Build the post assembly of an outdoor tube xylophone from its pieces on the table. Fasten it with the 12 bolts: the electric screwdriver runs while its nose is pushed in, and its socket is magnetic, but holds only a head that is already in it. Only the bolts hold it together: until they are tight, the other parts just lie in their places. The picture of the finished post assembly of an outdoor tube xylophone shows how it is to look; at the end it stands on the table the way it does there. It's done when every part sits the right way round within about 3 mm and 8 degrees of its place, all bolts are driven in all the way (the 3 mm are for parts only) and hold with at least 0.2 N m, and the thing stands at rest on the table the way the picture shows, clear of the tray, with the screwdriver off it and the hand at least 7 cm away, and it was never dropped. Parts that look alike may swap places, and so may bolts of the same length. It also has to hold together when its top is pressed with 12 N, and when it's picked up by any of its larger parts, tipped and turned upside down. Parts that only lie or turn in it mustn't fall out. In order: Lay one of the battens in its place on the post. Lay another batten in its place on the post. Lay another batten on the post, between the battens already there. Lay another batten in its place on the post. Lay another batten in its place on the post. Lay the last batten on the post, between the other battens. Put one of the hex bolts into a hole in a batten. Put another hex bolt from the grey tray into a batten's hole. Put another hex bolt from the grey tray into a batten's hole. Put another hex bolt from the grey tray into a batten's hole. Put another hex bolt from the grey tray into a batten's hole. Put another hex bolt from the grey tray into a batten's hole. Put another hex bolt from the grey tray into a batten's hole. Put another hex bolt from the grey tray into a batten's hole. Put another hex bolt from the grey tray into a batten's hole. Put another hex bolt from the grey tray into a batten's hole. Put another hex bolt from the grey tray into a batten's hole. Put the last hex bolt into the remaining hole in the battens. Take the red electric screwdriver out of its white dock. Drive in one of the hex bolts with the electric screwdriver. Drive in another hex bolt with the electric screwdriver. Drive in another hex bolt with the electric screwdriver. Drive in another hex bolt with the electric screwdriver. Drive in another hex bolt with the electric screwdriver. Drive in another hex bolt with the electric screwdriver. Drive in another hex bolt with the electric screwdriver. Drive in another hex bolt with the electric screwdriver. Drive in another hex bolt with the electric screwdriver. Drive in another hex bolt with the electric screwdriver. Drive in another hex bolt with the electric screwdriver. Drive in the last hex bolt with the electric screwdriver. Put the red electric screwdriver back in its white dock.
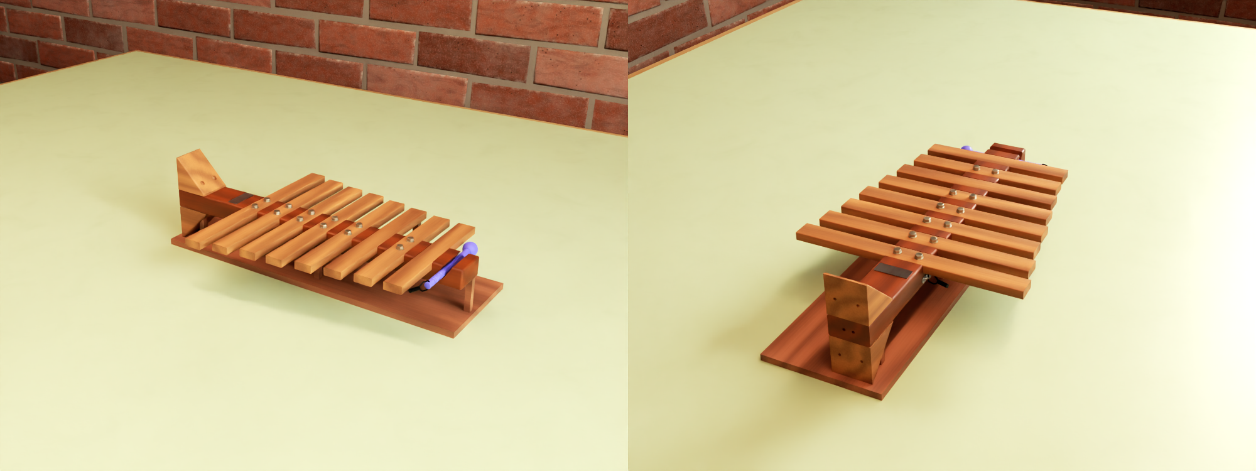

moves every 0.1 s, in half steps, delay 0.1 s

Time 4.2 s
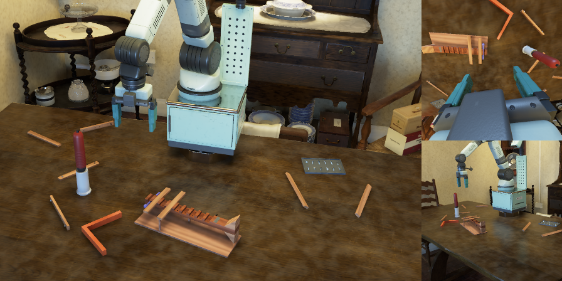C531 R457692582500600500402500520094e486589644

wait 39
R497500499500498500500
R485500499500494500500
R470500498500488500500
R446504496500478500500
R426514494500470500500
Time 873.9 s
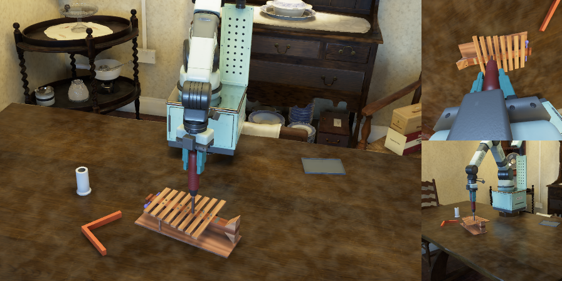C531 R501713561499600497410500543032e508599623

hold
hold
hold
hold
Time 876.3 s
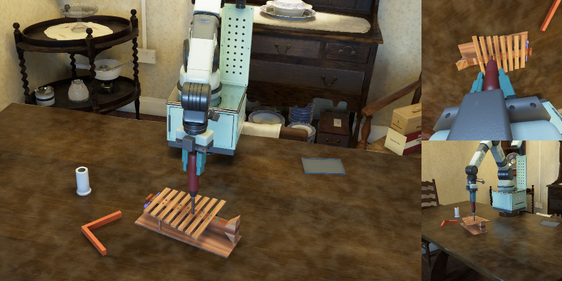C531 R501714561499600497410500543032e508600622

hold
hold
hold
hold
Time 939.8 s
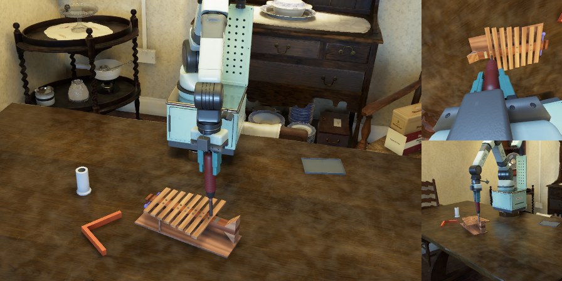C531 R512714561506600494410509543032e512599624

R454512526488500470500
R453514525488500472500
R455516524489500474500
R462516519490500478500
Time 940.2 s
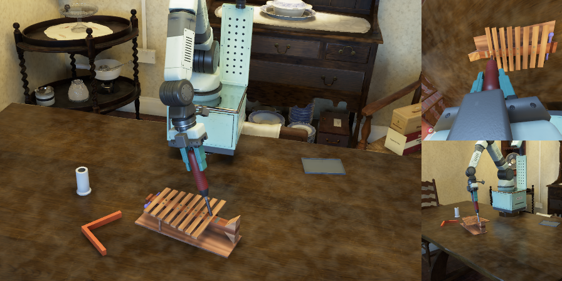C531 R503715566530594482416534541032e492597627

R474512516494500487500
R484504508499500496500
R495492504
R502484499
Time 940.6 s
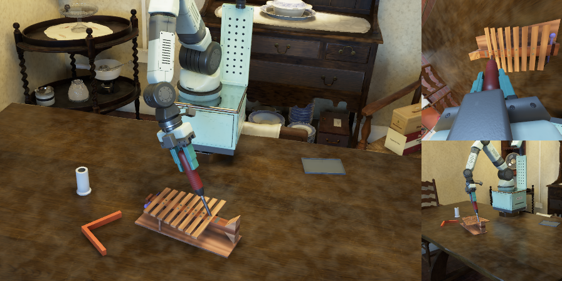C531 R498717568539589478420545539032e479598629

R513476489505498509500
R518474479511500519500
R535474467516500533500
R544478457519500542500e605506474
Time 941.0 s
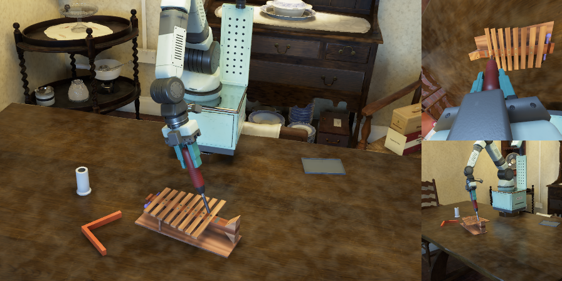C531 R501712565529594484415533541032e487596629

R544482455519500542500
R536486462517500536500
R522492478510500522500
R511500490503500509500
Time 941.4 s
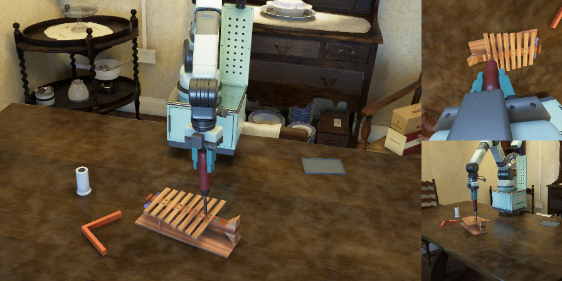C531 R509709557502600497410503543032e507599623

hold
hold
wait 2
R502498499
hold
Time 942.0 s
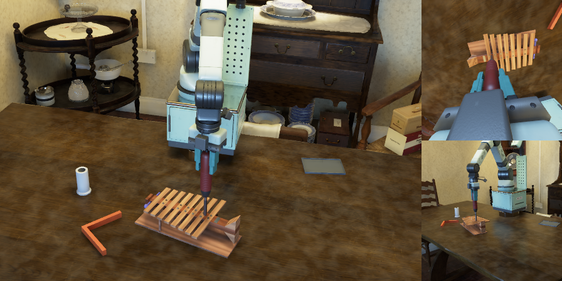C531 R510710556500600497410501543032e510600622

hold
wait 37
R506498498
R513498494
R513500494
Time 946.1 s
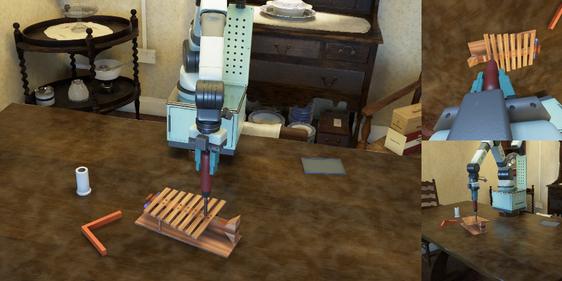C531 R510710556500600497410501543032e510600622

R509502497
hold
hold
hold
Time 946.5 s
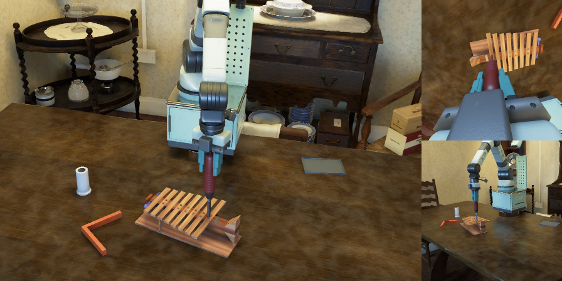C531 R513710555500600497410501543032e512601621

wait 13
R499500498
R497502499
R498504501
R499506503
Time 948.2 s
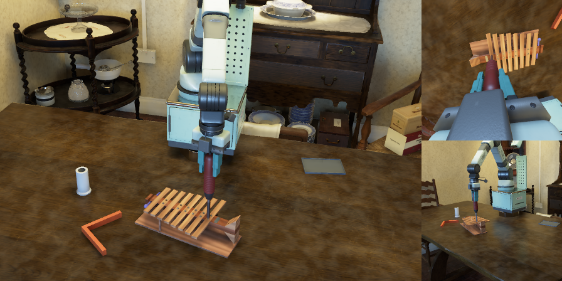C531 R512711555500600497410501543032e511601621

R499508503
R499508503
R499510503
hold
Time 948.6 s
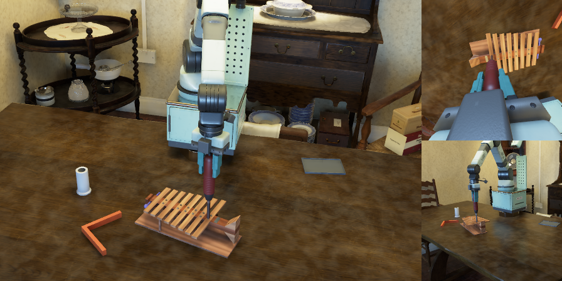C531 R512712555500600497410502543032e511602621

hold
hold
hold
R499508504
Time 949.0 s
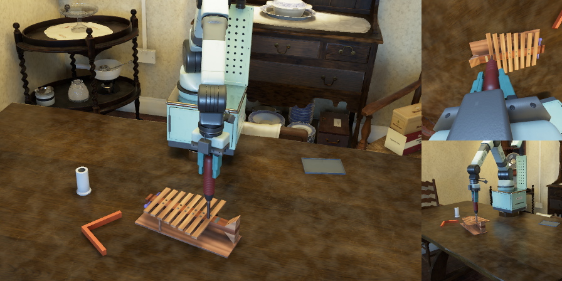C531 R512712555500600497410502543032e511602620

hold
R501508502
R501508502
hold
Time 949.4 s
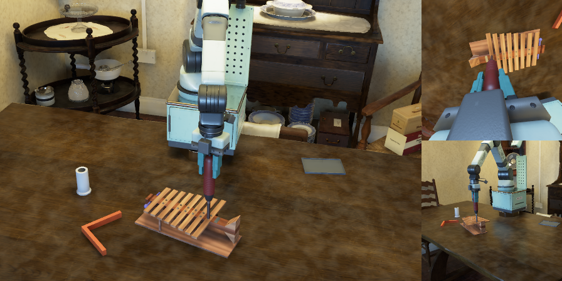C531 R512713556500600497410501543032e511602620

hold
hold
hold
hold
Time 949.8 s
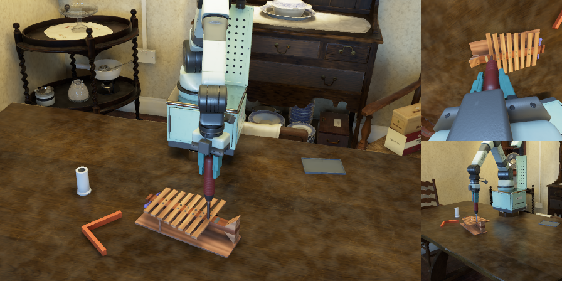C531 R512713556500600497410501543032e511602620

hold
R501508502
hold
R499508503
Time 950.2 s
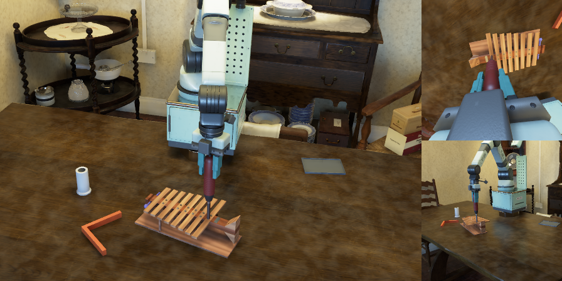C531 R512713556500600497410501543032e511602620

hold
hold
R501508502
hold
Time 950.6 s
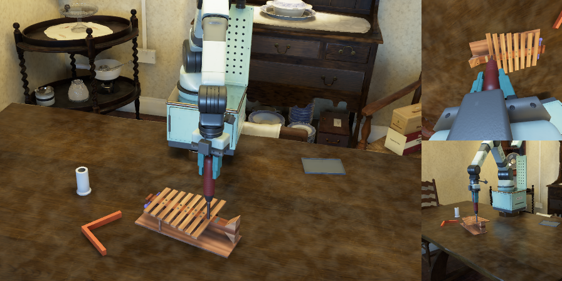C531 R512713556500600497410502543032e511602620

hold
hold
hold
hold
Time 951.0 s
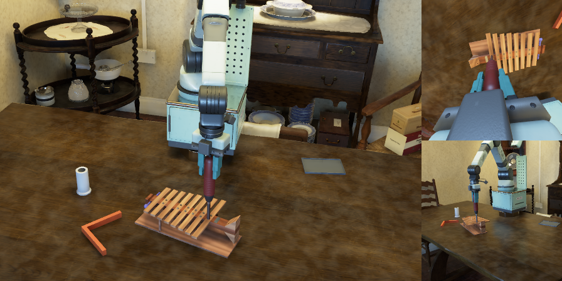C531 R512713556500600497410501543032e511602620

R499506504
hold
hold
R499508503
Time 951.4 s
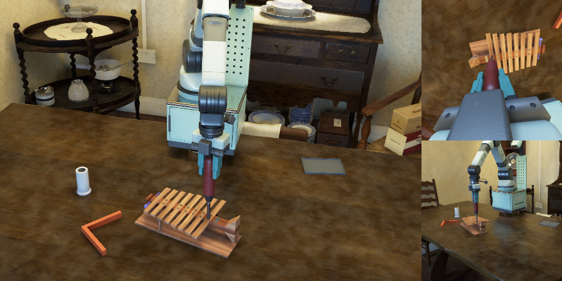C531 R512713556500600496410501543032e511602620

hold
hold
R501508504
hold
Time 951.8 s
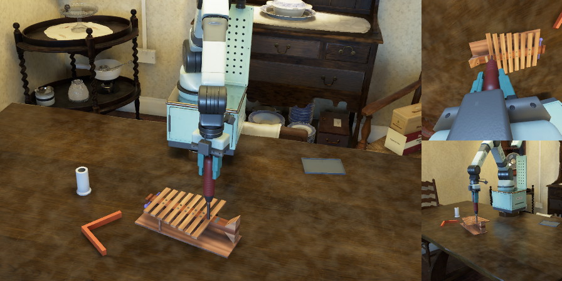C531 R512713556500600496410502543032e511602620

hold
R499508503
hold
hold
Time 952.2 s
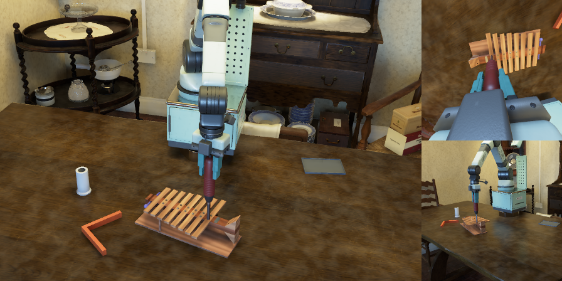C531 R512714556500600496410501543032e512602620

hold
hold
R499508503
hold
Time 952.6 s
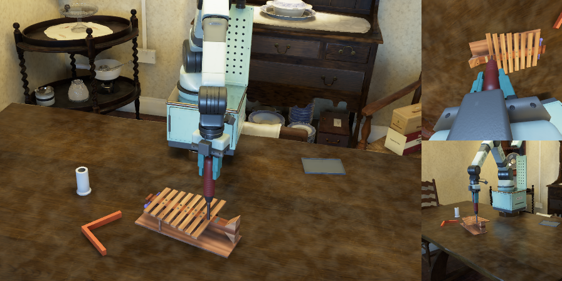C531 R512714556500600496410501543032e511602620

hold
hold
hold
R499508503
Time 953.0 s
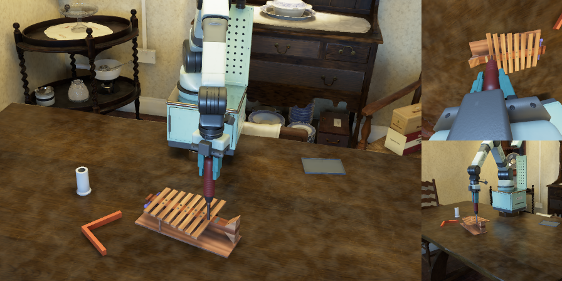C531 R512714556500600496410502543032e511602620

hold
hold
hold
hold
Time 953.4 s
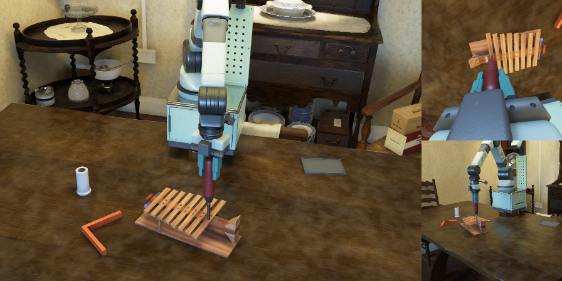C531 R512714556500600497410502543032e511602620

hold
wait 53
R499506504
R494504506499500498500
R482504510497500491500
